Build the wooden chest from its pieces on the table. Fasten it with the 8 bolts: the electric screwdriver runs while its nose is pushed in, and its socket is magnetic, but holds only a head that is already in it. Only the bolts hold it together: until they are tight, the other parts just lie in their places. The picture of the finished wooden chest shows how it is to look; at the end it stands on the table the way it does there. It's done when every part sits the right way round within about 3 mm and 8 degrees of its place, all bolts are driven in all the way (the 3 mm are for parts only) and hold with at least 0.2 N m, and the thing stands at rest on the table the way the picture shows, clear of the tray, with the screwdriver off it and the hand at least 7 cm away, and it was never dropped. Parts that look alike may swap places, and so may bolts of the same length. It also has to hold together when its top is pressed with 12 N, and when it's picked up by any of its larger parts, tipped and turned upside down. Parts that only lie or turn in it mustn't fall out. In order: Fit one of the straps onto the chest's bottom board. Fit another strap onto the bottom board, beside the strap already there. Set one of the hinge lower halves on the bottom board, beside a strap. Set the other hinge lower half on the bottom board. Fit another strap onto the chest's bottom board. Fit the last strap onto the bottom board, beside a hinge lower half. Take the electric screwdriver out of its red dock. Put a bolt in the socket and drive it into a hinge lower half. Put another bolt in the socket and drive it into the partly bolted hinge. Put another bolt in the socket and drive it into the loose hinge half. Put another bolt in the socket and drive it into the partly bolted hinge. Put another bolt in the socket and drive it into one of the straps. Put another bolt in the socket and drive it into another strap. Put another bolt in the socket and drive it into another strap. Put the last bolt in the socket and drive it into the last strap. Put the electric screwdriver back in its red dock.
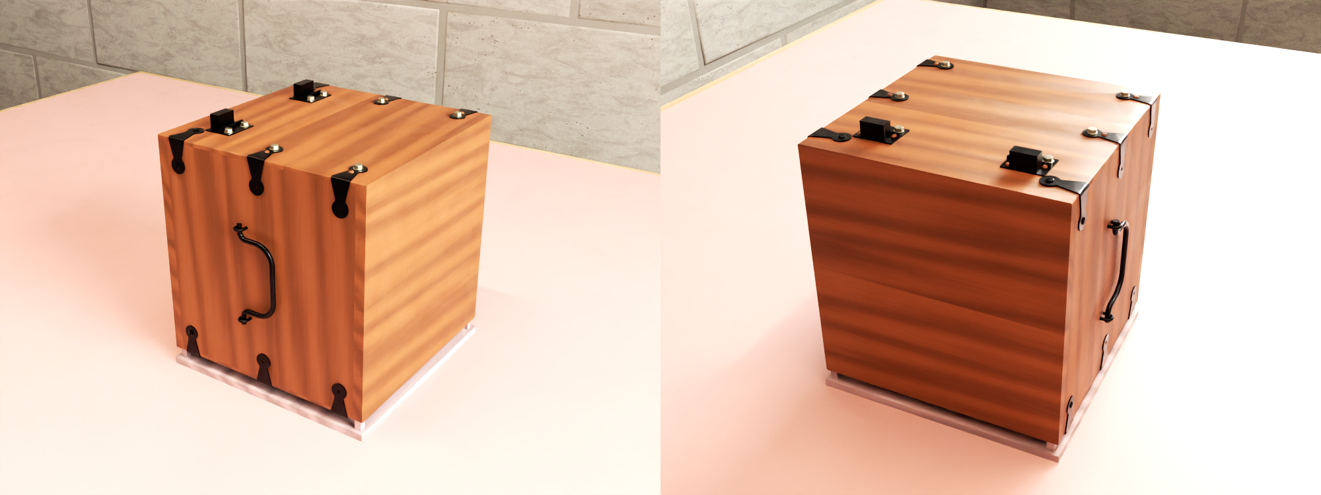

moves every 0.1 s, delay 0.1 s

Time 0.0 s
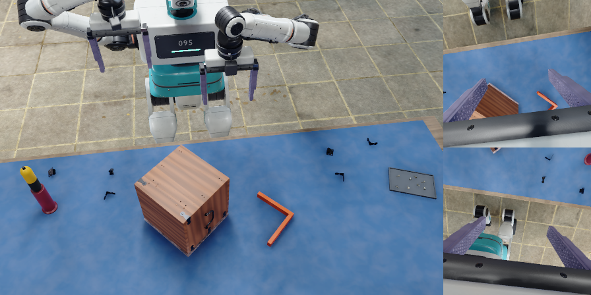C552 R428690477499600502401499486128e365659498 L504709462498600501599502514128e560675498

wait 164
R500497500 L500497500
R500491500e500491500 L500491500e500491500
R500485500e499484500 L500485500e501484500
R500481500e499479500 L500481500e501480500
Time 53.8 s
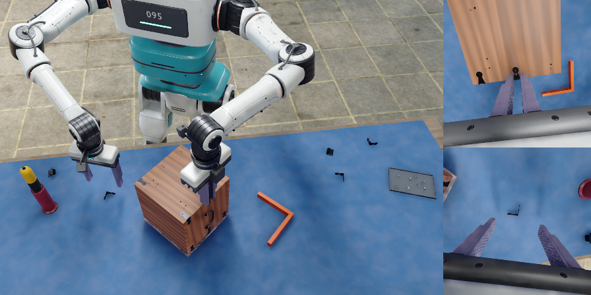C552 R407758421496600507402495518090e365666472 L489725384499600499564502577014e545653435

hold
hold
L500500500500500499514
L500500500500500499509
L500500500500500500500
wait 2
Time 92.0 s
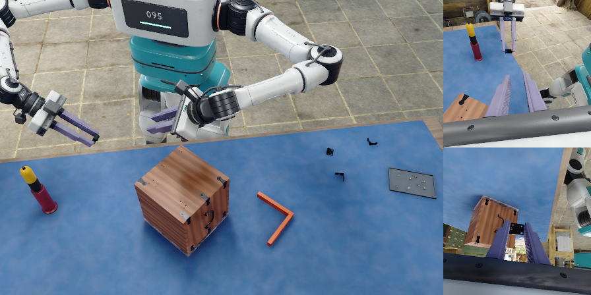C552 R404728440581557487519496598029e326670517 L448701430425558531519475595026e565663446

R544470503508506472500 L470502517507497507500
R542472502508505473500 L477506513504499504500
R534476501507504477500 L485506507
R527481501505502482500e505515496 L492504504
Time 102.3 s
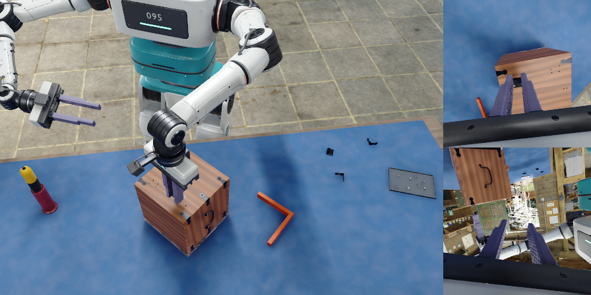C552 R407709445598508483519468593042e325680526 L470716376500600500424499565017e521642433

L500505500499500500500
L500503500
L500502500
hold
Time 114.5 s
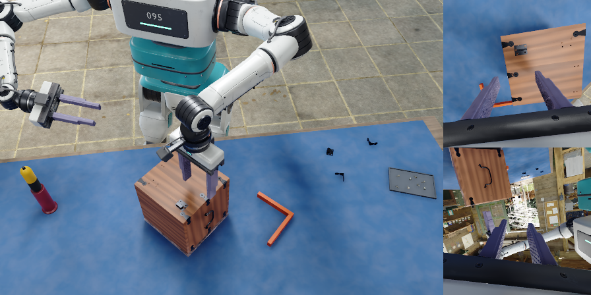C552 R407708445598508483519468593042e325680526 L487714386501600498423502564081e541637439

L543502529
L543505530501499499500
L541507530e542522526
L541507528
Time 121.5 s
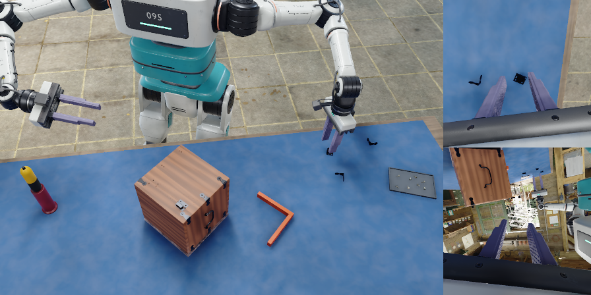C552 R407708445598508483519468593042e325680526 L591764461500600499480501598035e586680535

L504514506500530500500
L503515504500520500500
L501513502
L500511500500502500500e500505498
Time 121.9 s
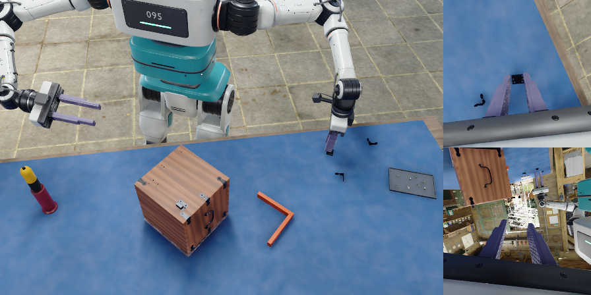C552 R407708445598508483519468593042e325679526 L593769465499600499527502596026e586678536

L500509499
L500506499
L500504500
L500503501
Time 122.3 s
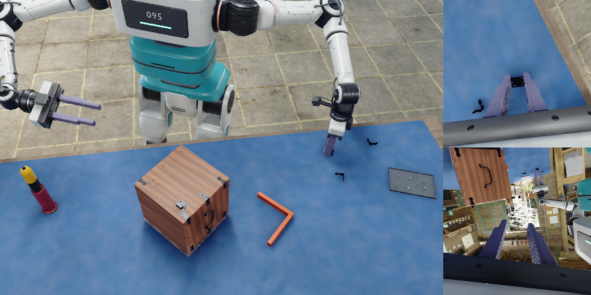C552 R407708445598508483519468593042e325680526 L593773465499600499529502596026e586679535

hold
L500500500
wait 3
L500500500500500500473
hold
hold
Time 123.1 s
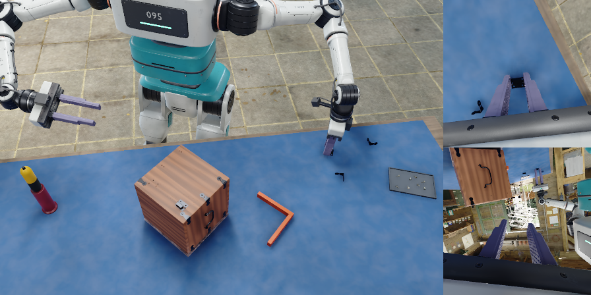C552 R407708445598508483519468593042e325680526 L593774465499600499529502596026e586679535

hold
hold
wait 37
L500497500
L500492499
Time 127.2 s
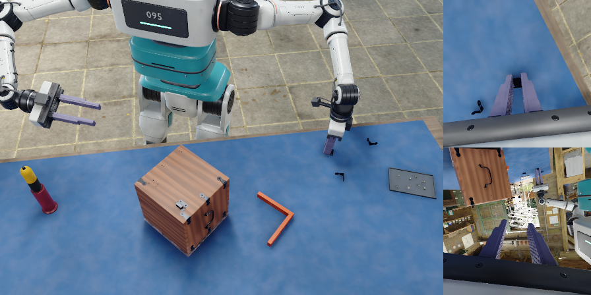C552 R407708445598508483519468593042e325680526 L593774465499600499529502596017e586679535

L496482497500499500500
L490473495500498500500e500496503
L480469491500495500500
L470469486500493500500
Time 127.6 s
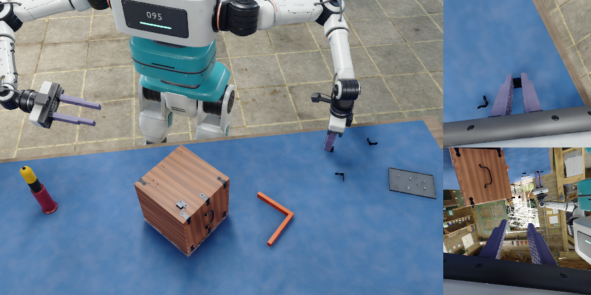C552 R407709445598508483519468593042e325680526 L591767464499600498527502596017e586677536

L465471482501492500500e506499485
L463473480501491501500
L462474480500491501500
L461474481500491501500
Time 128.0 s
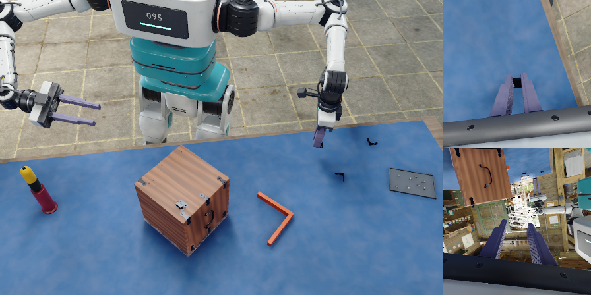C552 R407708445598508483519468593042e325680526 L576753456499600499515501599017e588676530

L461475480500491501500e507500468
L461476479500491500500
L460478480500491500500
L459480481500491501500
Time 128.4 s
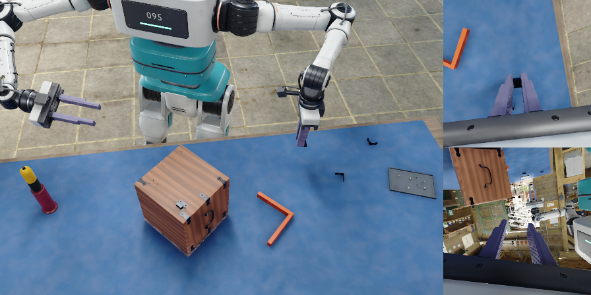C552 R407708445598508483519468593042e325680526 L559742447500600499501501600017e592675515

L459480481500491501500
L460479481500491501500
L459479481500490501500
L459480480500490500500
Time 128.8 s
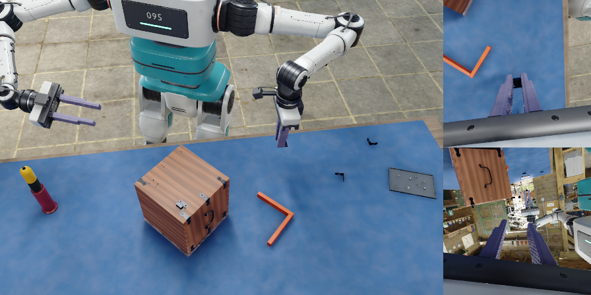C552 R407708445598508483519468593042e325680526 L541733438500600499487501599017e592671495

R500500500 L459481479499491500500
L459482478499491501500
L459483479500490501500e477480456
L459483479500490501500
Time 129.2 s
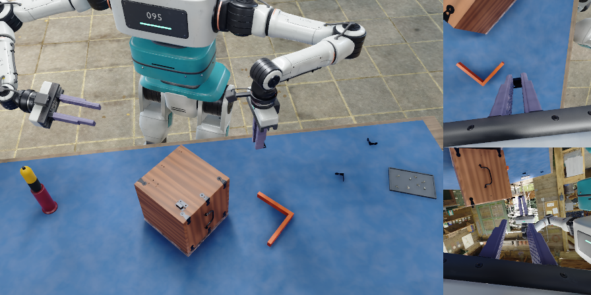C552 R407708445598508483519468593042e325680526 L523724429501600499473501596017e585664472

L459483480499490500500
L459484481499490500500
L458484480499491501500
L458485479500491501500e465482472
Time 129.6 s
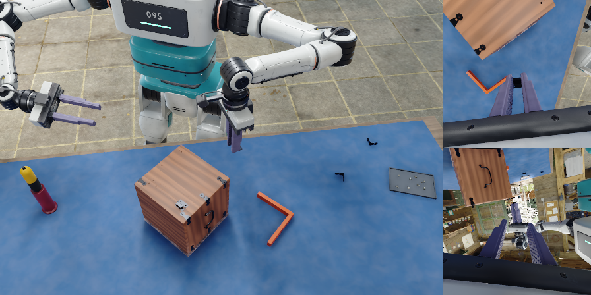C552 R407709445598508483519468593042e325679526 L505716420501600499458501591017e572655454

L457487479500490501500
L456488478499490500500
L457490478499490500500
L457491477499490501500
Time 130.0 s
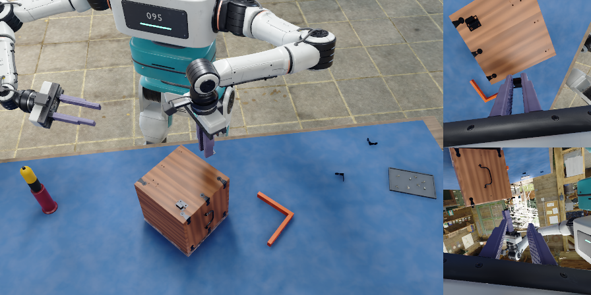C552 R407708445598508483519468593042e325680526 L485710410501600500445501583017e554648442

L457492477499490501500
L457494478499490500500
L456501479499490500500
L458509480499491501500
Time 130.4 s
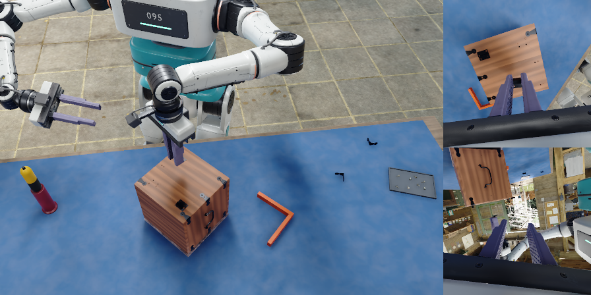C552 R407708445598508483519468593042e325680526 L466707400501600500432501574017e534645434

L467523483499493501500
L478533488499494500500
L490527493
L498515497
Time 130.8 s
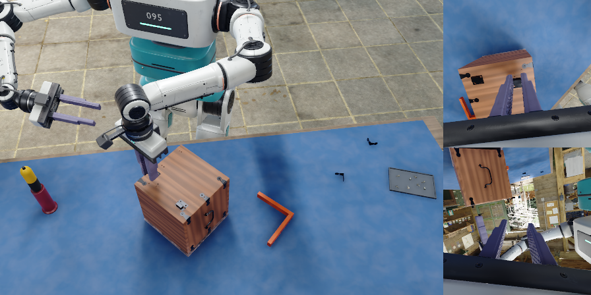C552 R407709445598508483519468593042e325680526 L451715393502600500424501565017e517649430

L501507499
L501504500
hold
hold
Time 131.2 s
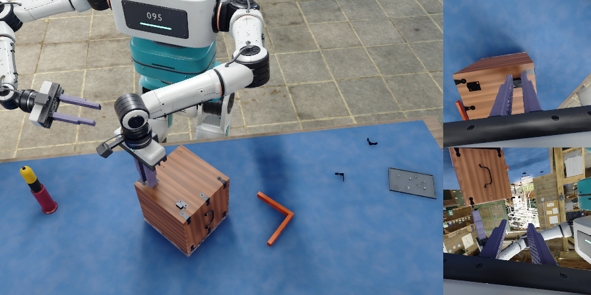C552 R407708445598508483519468593042e325680526 L450720392501600499423501564017e517651430

hold
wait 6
L500502500
L500504500499500501500
L500505500
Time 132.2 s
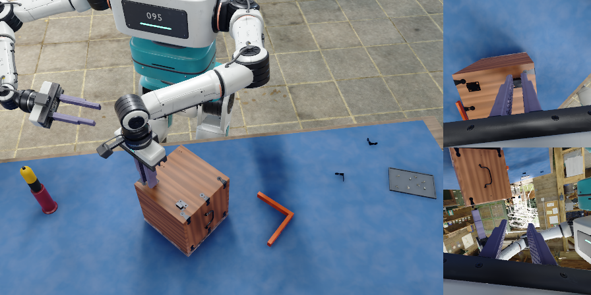C552 R407708445598508483519468593042e325680526 L450720392501600499424501564017e517651430

L500506500
L500505499
L500503499
L500501500
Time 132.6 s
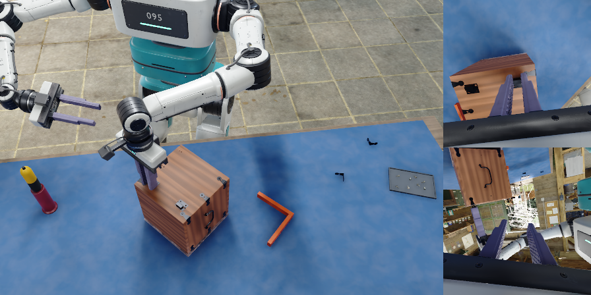C552 R407708445598508483519468593042e325680526 L450723392500600499424501564017e518652430

hold
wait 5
L500501500
L500502500
L500502500
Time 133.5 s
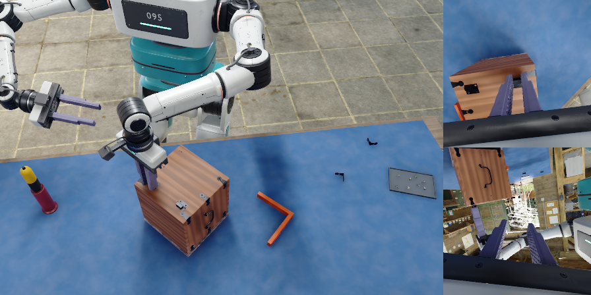C552 R407708445598508483519468593042e325680526 L450723392500600498424501564017e518653430

L500502500
L500502500
hold
L500502500
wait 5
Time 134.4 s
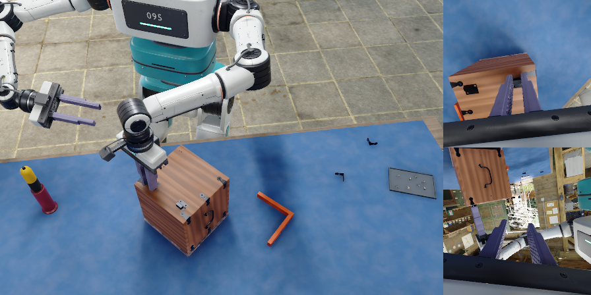C552 R407708445598508483519468593042e325680526 L451724392501600499424501564017e517653430

hold
L500501499500499500517
hold
hold
hold
